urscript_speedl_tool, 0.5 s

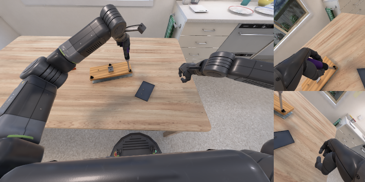R 260 417 350, 0 100 0, -6 0 100, 2, tips 18 34 107, 18 60 108, 7 43 74, -10 40 66, -21 39 60. L -60 339 485, 0 100 1, -6 1 -100, 23, tips 15 -26 124, 23 -64 125, 6 -64 125, -10 -43 56, -22 -42 51. Base. Head -3 53. Camera 559, 0 85 53, 100 0 0

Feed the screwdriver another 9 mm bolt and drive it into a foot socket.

speedl(in_tool([0.000, 0.000, 0.000, 0.00, 0.00, 0.00]), a=5) # right
rq_move(248) # right
set_thumb([0.000, 0.000, 0.000]) # right
set_index([0.000, 0.000, 0.000]) # right
set_middle([0.000, 0.000, 0.000]) # right
set_ring([0.000, 0.000, 0.000]) # right
set_little([0.000, 0.000, 0.000]) # right
speedl(in_tool([0.000, 0.000, 0.000, 0.00, 0.00, 0.00]), a=5) # left
rq_move(235) # left
set_thumb([0.000, 0.000, 0.000]) # left
set_index([0.000, 0.000, 0.000]) # left
set_middle([0.000, 0.000, 0.000]) # left
set_ring([0.000, 0.000, 0.000]) # left
set_little([0.000, 0.000, 0.000]) # left
set_base([0.000, 0.000, 0.000])
set_head([0.00, 0.00])
